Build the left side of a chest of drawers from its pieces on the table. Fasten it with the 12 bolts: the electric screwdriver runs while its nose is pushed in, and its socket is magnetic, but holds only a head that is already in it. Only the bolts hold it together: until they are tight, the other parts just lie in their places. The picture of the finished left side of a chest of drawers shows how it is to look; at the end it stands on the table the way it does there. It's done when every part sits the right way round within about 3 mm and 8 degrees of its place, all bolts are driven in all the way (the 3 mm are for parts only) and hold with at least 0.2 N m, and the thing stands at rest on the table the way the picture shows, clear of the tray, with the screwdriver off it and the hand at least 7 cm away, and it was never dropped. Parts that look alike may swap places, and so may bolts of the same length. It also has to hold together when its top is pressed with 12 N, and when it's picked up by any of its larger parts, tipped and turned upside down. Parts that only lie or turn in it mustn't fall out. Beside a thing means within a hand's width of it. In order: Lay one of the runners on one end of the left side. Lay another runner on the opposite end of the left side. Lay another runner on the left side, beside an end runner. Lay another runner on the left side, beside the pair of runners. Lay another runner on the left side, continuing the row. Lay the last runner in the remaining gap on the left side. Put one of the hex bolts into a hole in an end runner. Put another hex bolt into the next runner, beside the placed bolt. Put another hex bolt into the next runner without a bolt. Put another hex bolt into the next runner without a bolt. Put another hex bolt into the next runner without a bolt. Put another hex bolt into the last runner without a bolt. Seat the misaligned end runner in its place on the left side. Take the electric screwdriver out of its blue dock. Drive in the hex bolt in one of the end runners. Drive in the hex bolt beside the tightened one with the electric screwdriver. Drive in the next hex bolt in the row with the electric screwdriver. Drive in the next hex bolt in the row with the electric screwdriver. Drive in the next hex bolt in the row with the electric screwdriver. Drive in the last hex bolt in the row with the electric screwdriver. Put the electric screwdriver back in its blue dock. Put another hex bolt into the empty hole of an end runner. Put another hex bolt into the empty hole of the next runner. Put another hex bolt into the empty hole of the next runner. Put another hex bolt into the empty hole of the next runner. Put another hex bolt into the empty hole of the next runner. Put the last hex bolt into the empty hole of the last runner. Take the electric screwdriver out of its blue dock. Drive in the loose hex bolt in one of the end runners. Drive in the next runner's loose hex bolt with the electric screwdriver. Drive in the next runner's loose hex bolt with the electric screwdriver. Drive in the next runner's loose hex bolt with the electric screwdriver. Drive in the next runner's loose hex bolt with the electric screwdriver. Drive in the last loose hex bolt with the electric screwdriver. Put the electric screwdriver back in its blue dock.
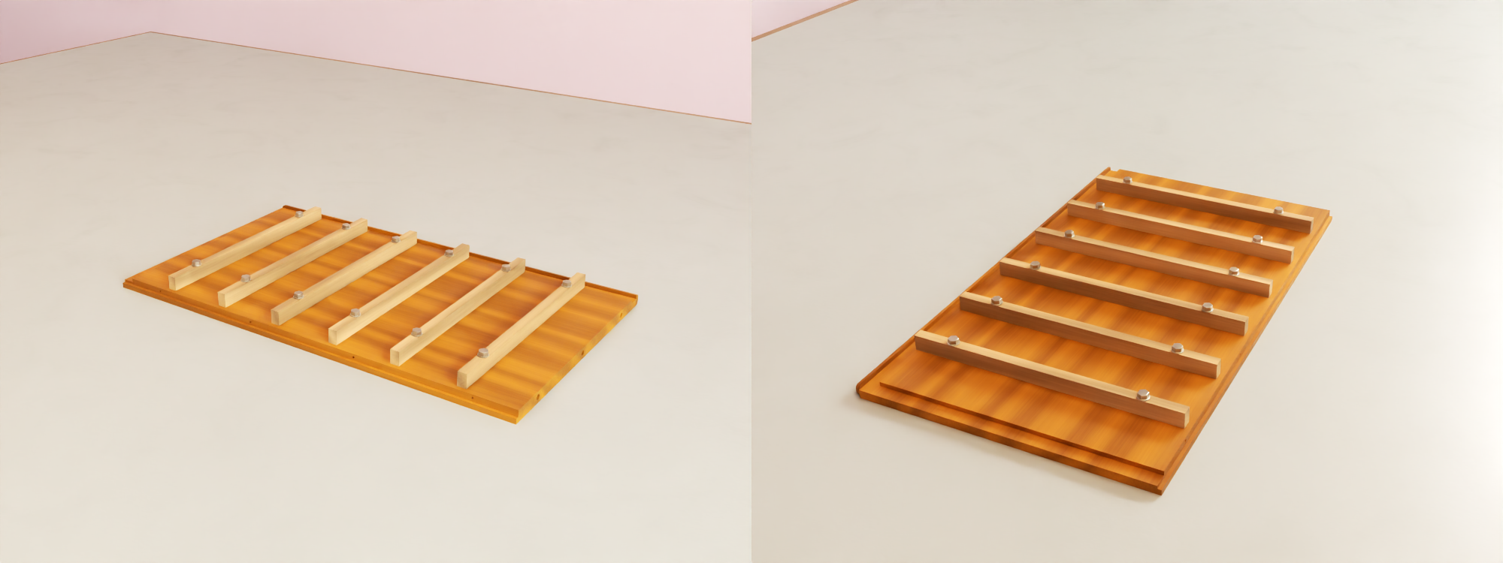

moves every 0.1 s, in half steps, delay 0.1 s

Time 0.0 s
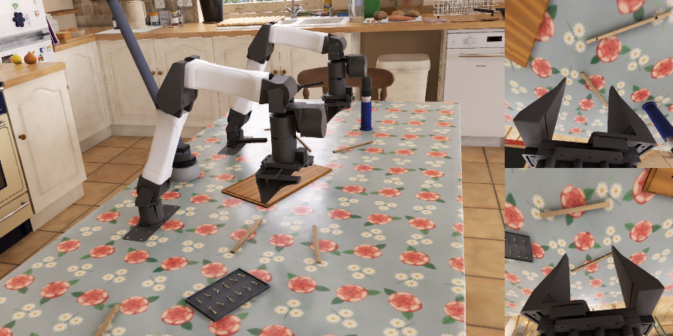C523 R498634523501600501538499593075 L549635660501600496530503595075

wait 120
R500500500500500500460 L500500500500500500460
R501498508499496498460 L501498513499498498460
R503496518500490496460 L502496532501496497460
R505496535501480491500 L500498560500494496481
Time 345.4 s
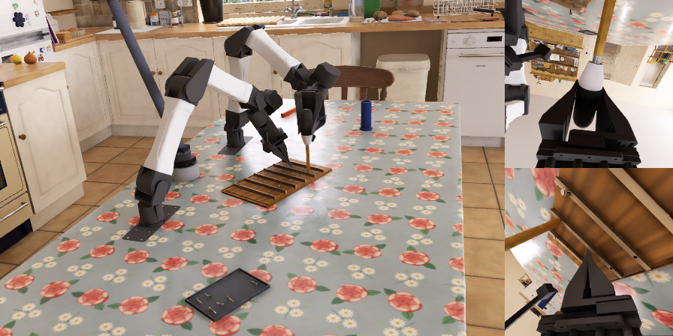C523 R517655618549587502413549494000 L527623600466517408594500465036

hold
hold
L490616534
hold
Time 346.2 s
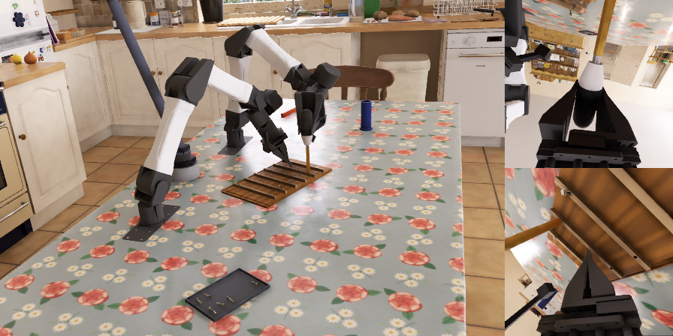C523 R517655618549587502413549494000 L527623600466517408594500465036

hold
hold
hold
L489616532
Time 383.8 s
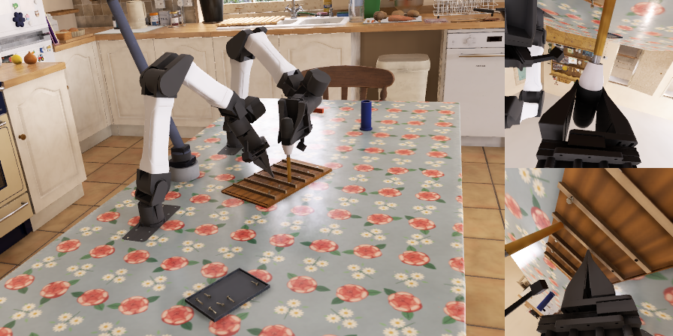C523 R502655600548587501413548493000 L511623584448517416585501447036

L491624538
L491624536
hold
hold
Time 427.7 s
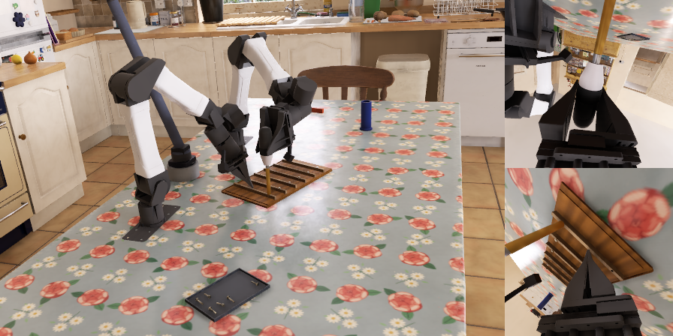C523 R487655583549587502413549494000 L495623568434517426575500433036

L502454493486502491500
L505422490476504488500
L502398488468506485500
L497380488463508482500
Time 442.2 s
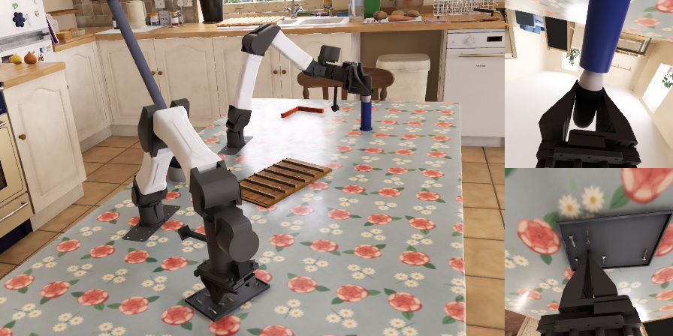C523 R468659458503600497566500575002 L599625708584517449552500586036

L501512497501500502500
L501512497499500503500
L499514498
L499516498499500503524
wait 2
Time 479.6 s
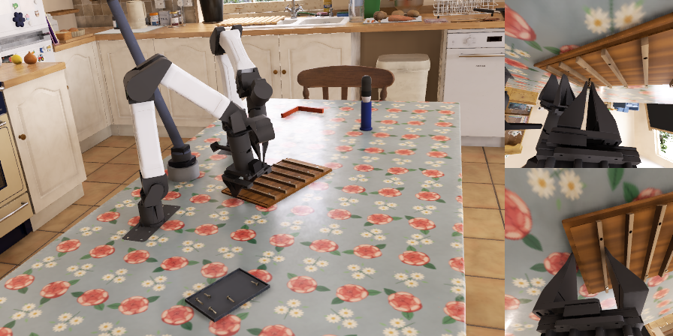C523 R478659584512598513567483572051 L494648610505576435600501509006

hold
hold
R496504500499500503496
hold
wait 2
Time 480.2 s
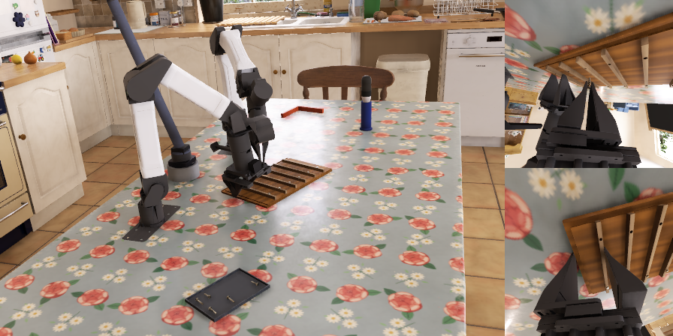C523 R477659584512599512567483572049 L494648610505576435600501509006

hold
hold
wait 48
R496504501499500503509
hold
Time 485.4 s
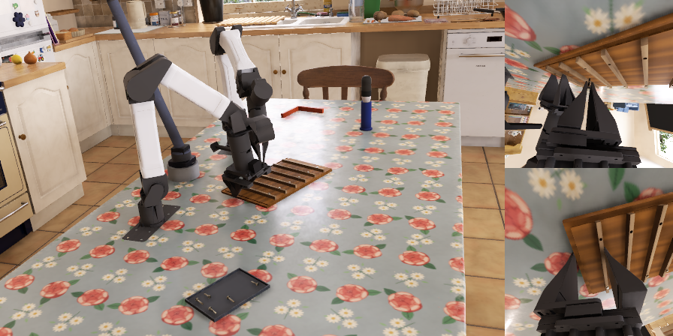C523 R477659584512599512567483572050 L495648610505576435600501509006

R493506498
hold
R497498499498498501500
R502486499499498498500
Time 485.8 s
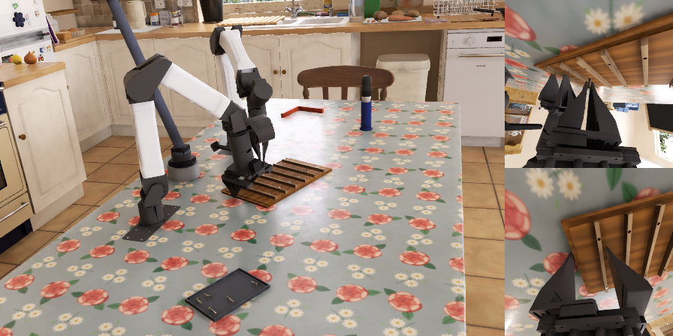C523 R478658584512598513567482572058 L495648610505576435600501509006

R504474499500500496500
R508462499
R509458501
R511464500
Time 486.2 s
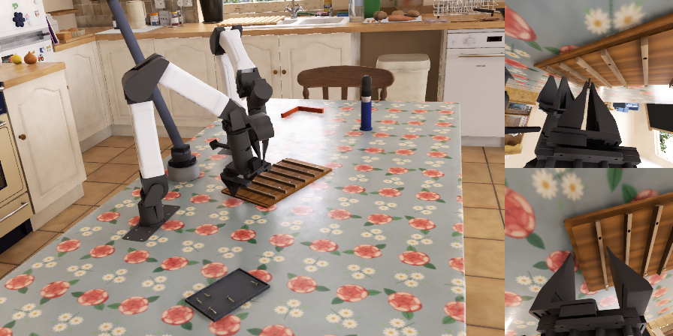C523 R477655584512598513567482572058 L495648610505576435600501509006

R507476497
hold
R504490499
hold
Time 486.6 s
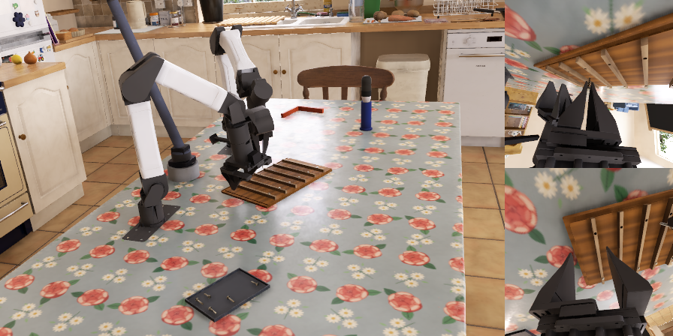C523 R478652584513598513566482572058 L495648610505576435600501509006

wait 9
R507488497499500498460
R510480492499500496460
R517474483499500496477
R525474464497502499500
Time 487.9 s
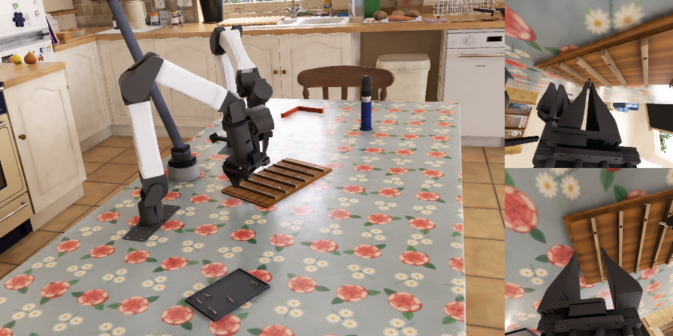C523 R478651583513598513566482573020 L495648610505576435600501509006

R535478447494502502500
R542486432494502502500
R545494422494502500500
R543496412494504500500
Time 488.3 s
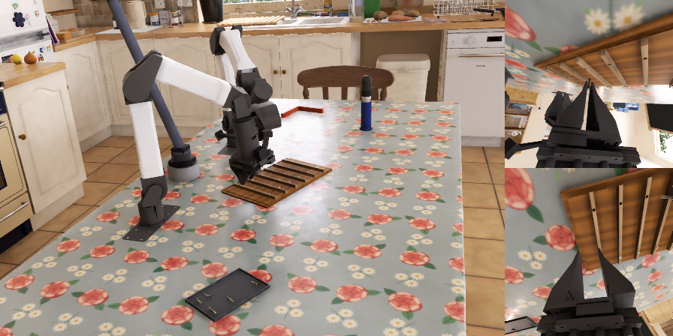C523 R484648574513599510567484572031 L495648610505576435600501509006

R541494407494504500500
R537494402494502500500
R529494400494502502500
R522496399494502502500
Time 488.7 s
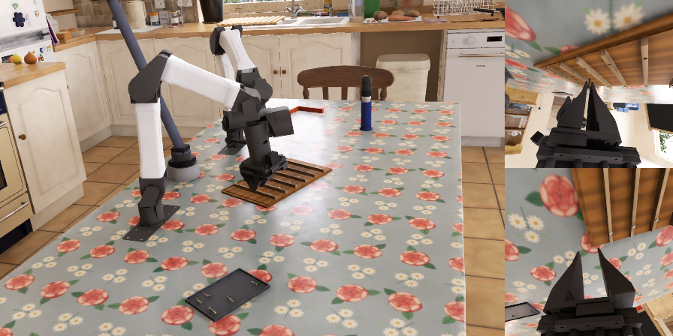C523 R492647557513599506569487571031 L495648610505576435600501509006

R516496395494502502500
R509494391494502502500
R504494389495504504500
R496498386
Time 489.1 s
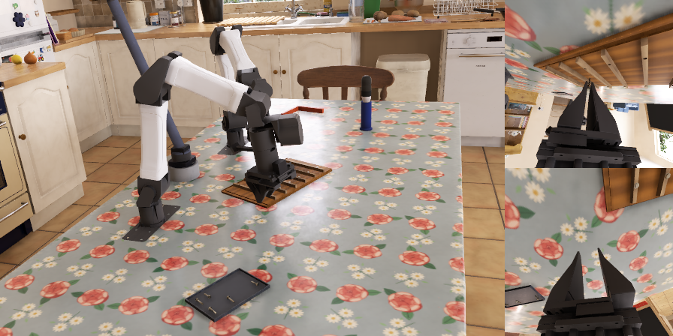C523 R494645537513599502571490570031 L495648610505576435600501509006

R489500384497502503500
R479502386497502503500
R473502388498502505500
R466504387498502505500
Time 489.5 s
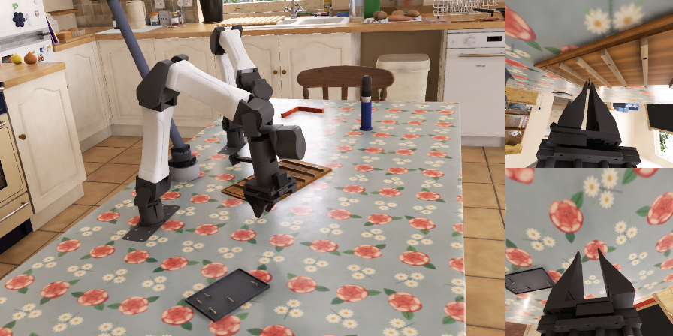C523 R492645516511599499572493569031 L495648610505576435600501509006

R460504387498502505500
R450504391498502505500
R443506393498502505500
R437504396498502505500
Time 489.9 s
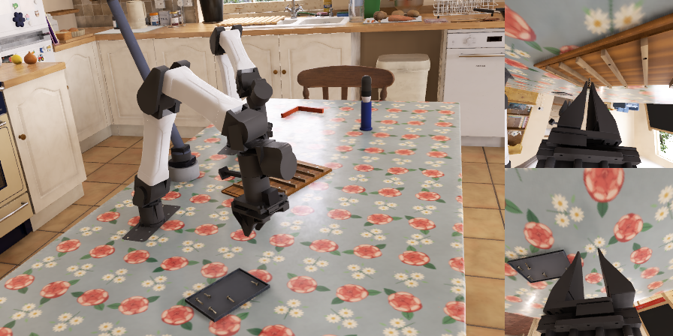C523 R484646496508600497574496568031 L495648610505576435600501509006

R431502396500504506500
R424502401
R418506407502502506500
R416510419500502506500
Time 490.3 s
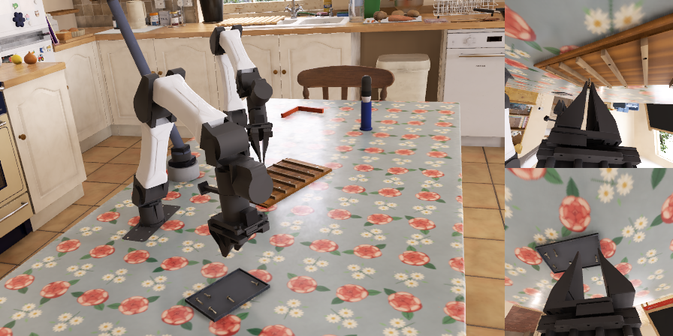C523 R471646477506600496575498566031 L495648610505576435600501509006

R426518432
R445530453501502504500
R467538472503500503500
R490536487
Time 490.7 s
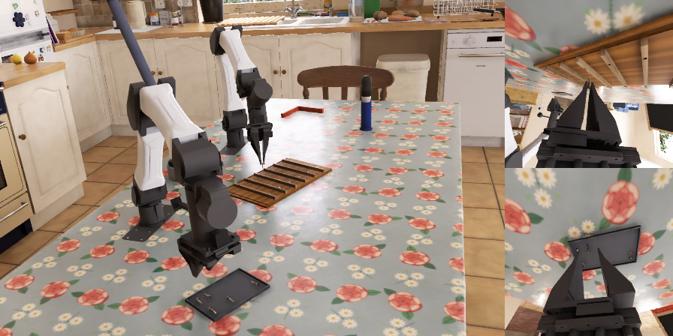C523 R459650467503600497576500565031 L495648610505576435600501509006

R506530498501500502500
R505526502
hold
hold
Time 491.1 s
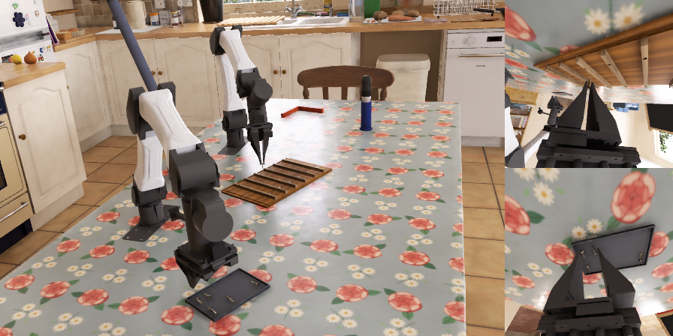C523 R459653465503600496576500564031 L495648610505576435600501509006

R500514506
hold
hold
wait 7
R501514504503500503496
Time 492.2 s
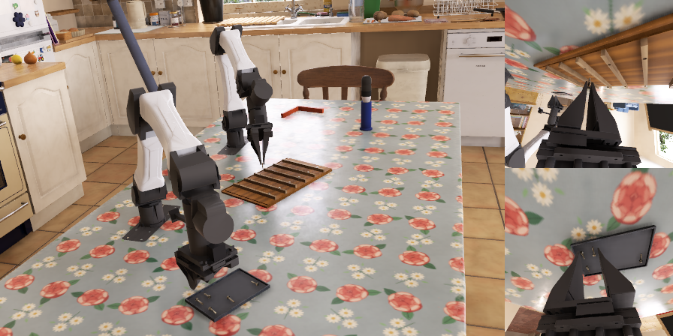C523 R459654465503600496576500564031 L495648610505576435600501509006

R501516504
R504518505501500504496
R506518504
R506522504501502502496
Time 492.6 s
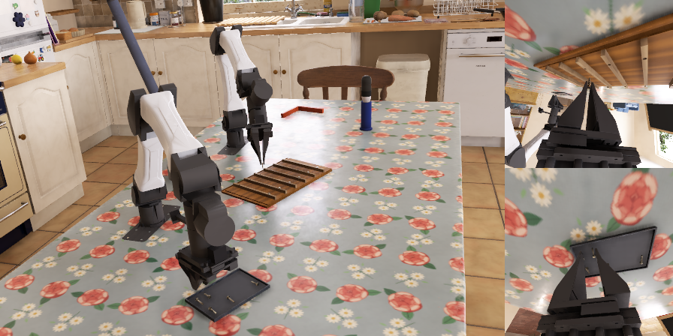C523 R460655465503600496576501565023 L495648610505576435600501509006

R504524505
R504526505503502501496
R503526507
R503526507503500503496
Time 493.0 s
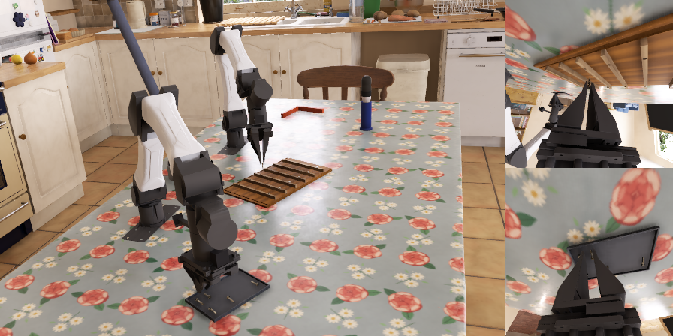C523 R460658465503600496577501564015 L495648610505576435600501509006

R503526507
R504524505
hold
R501516504
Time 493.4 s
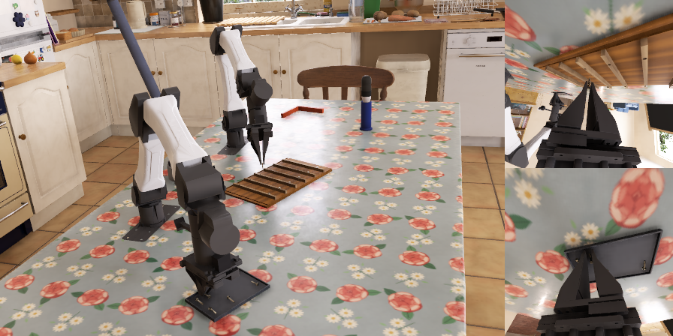C523 R461659466502600496577500564011 L495648610505576435600501509006

R501516504501500502497
hold
R500516504501500502497
hold
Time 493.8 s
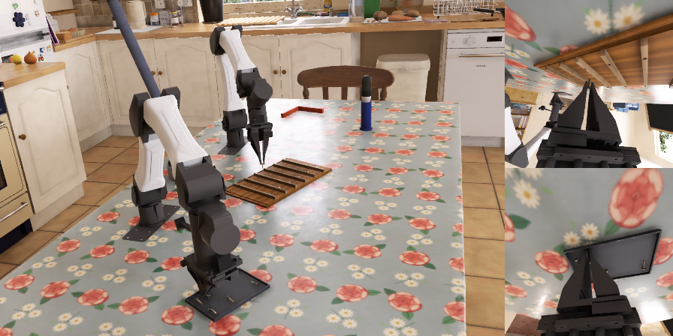C523 R461659466503600497577500564001 L495648610505576435600501509006

R499516503
hold
hold
R499516503501500502505
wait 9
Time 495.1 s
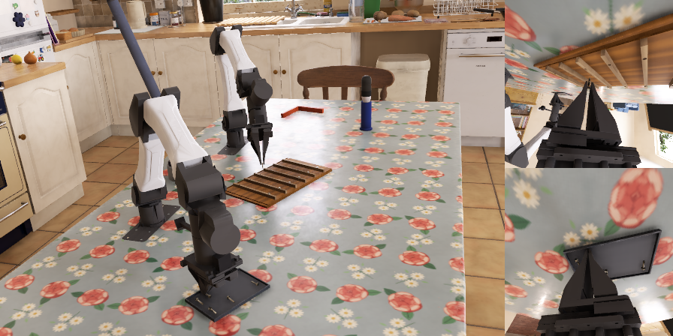C523 R461659466503600497577500564002 L495648610505576435600501509006

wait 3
R502500499500500500500 L492498497
R507476495497500497500 L487496484503500501500
R514454499495500498500 L476492462
R520436501490498497500 L461488440502500499500
R533432519488496496500 L448486428
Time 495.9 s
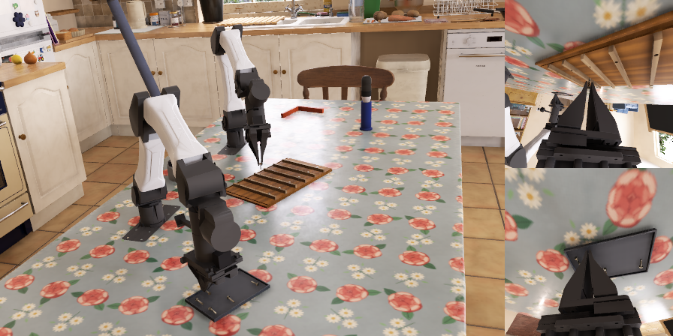C523 R462656467502600497577500564002 L491647604505577436600501509006

R548438541485494495500 L441488427
R559448567484494493500 L445494436500500500500
R559460591487494494500 L453500447497500499500
R556470603489494494500 L467512470
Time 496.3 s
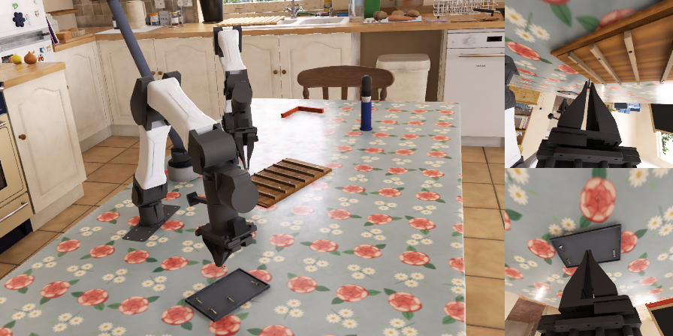C523 R472646477506599489574503567002 L481646593504576436600502509006

R550474605488492492500 L478522487500498500500
R542478606487492490500 L486524497502498499500
R537478604487492490500 L490524502
R530480602489494489500 L493524505
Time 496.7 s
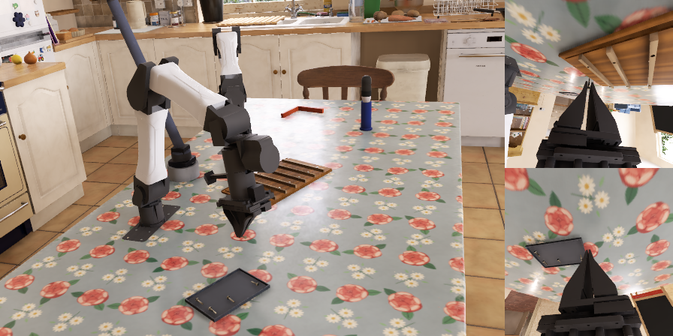C523 R482642497513598483570503571002 L478649591505576435600502509006

R524482604490492487500 L495522504
R515488604490492487500 L495518504
R508492602492492486500 L494514502
R499496601494494485500
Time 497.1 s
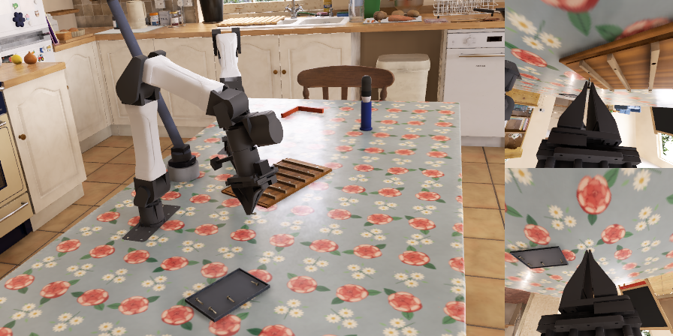C523 R486639517523595480566500575002 L477651592505577436600502509006

R494496599496494484500 L496512501
R486500596496492484500
R483502593498492484500
R476508587500492483500
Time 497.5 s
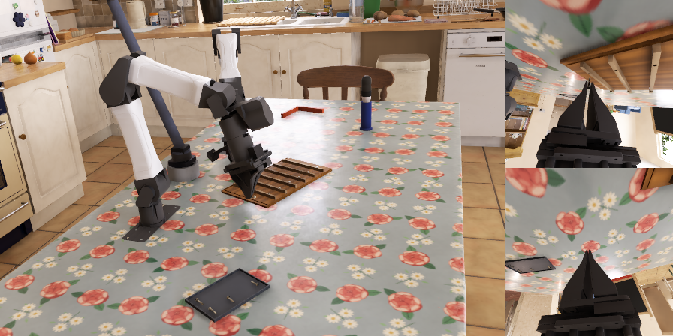C523 R485639536533592480562495578002 L477651592505576436600502509006

R473510584502492482500
R468512577502492482500
R465516576504492483500
R464520572506492483500
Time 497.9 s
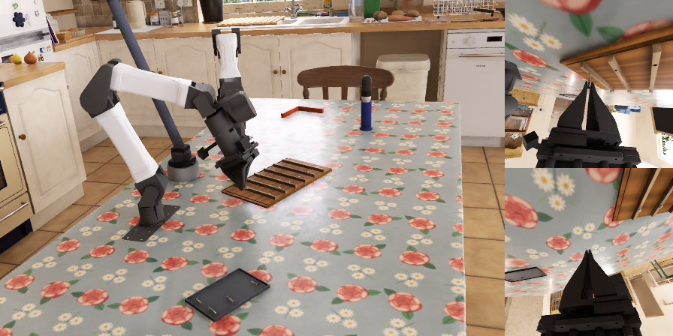C523 R480641551545588485555486582002 L477651592505576436600502509006

R464524568507492484500
R466524561509492484500
R466524554509494486500
R469522542508494488500
